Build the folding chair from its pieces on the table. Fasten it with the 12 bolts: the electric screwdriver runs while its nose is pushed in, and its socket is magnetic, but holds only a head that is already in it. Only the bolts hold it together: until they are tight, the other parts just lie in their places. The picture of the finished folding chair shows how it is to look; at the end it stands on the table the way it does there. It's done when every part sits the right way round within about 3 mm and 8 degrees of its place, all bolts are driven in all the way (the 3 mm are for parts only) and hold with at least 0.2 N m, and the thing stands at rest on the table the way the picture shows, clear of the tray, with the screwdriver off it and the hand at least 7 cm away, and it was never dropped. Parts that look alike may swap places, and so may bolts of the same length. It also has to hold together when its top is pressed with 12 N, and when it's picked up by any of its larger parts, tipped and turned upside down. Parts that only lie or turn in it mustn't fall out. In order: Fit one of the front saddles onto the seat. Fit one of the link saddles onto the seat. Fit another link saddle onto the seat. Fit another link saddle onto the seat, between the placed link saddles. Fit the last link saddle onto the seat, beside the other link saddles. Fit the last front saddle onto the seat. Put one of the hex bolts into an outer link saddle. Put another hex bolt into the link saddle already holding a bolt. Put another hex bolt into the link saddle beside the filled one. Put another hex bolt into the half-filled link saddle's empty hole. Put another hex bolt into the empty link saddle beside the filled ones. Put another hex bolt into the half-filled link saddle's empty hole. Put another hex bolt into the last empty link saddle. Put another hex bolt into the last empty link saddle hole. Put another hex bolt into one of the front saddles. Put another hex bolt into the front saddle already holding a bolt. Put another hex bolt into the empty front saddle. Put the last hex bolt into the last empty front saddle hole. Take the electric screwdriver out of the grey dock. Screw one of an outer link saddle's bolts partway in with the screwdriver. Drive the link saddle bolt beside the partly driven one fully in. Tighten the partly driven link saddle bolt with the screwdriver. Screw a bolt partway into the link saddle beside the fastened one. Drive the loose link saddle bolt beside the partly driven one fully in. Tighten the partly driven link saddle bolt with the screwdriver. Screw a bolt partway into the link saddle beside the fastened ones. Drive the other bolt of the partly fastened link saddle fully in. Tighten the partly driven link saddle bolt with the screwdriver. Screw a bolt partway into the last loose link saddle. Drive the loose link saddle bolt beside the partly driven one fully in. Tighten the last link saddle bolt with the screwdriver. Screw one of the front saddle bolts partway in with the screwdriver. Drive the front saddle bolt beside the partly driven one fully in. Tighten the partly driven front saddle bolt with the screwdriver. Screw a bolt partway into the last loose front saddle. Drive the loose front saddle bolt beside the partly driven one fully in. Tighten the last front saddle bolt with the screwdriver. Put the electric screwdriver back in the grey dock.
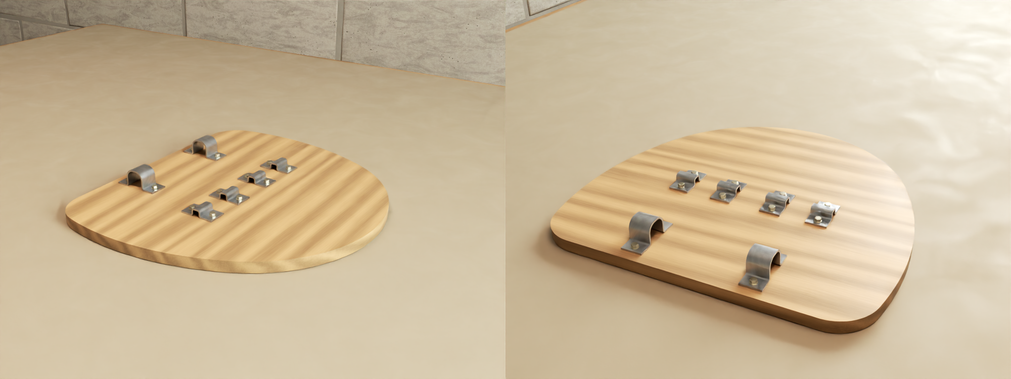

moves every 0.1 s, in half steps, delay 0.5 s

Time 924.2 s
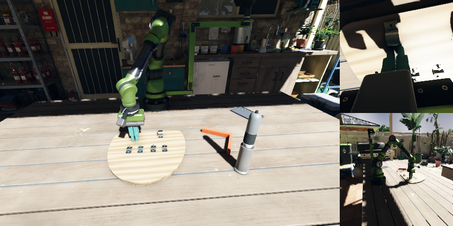C527 R461600384500600505600500504006e494491429

Re534518492
R499502502500500500520
hold
R499500502
hold
R499500502
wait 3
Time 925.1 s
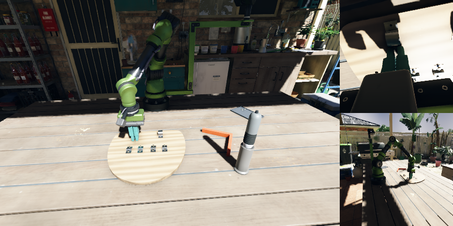C527 R461600384501600505600499504008e498493428

hold
hold
hold
hold
hold
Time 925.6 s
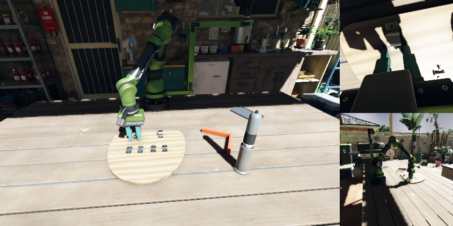C527 R461600385500600505600500504026e498493428

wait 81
R500496500
R500490500
R500480500
R501472498499498502500
R505468494493494505500
R511470488485486508504
R515472476474478514500
R522476469466470518500
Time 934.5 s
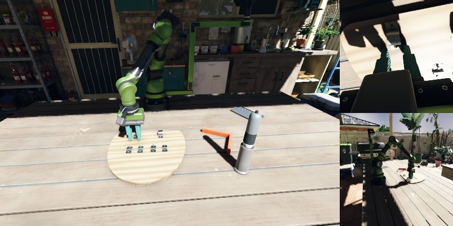C527 R461598385500600505600499504026e498492429

R528478466459466517500
R530480465454466513500
R533482465455472509500
R535482467458476506500
R531484474468482503500
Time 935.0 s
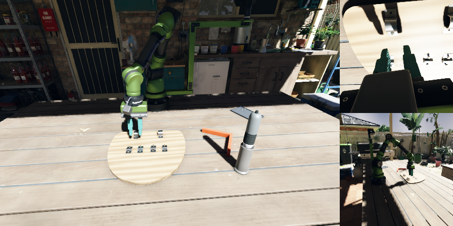C527 R465590379490598482597514522030e500485440

R527484484477490501500
R526490488483496498500
R526490488484496497500
R528488490484496497500
R535486488484494497500
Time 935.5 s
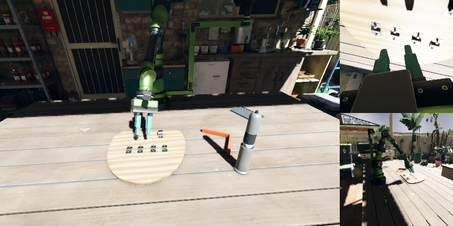C527 R474585371492584447589530535030e488478451

R558482482478496491500
R585476479471498485500
R602476484472500483500
R607480488476504485500
R608488499485510484500
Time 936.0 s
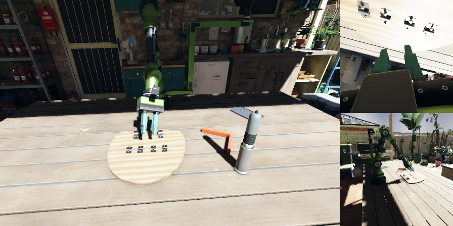C527 R481582368496575434588533533030e477476452

R604492509495516485500
R605492517499518486500
R605492520501518487500
R605494523503518487500
R605496529503518487500
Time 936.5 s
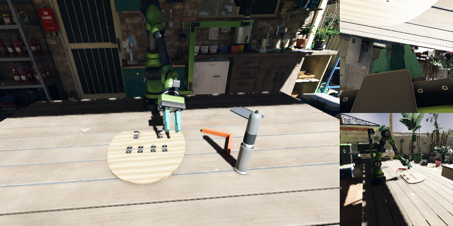C527 R509577365503560420594525522030e482478448

R600498538506520487500
R594500545509518487500
R590504552510518485500
R589508560510518485500
R589508562512518484500
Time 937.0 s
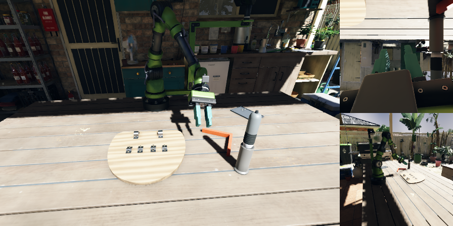C527 R534575371497562421599515508030e494481445

R587508558510518482500
R587508558512516484500
R586510563513512482500
R585512567515508483500
R584516568516504488500
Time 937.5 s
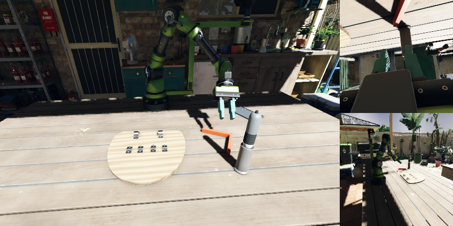C527 R559576385493569428600502491030e506486444

R584520571519500487500
R585522573521496489500e538534493
R584524574522490493500
R581526574524484497500e539544486
R580530573527474503500
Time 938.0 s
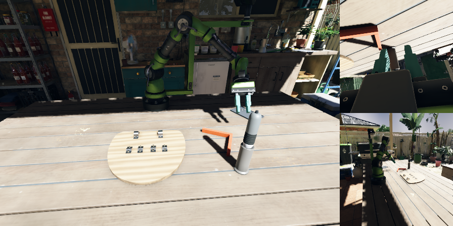C527 R582579402496579438597489480030e519493445

R577534570529466509500
R566536561525464514500e547572488
R554540550522468514500e545578489
R535540533515478510500e533568489
R518538519506488505500e519550490
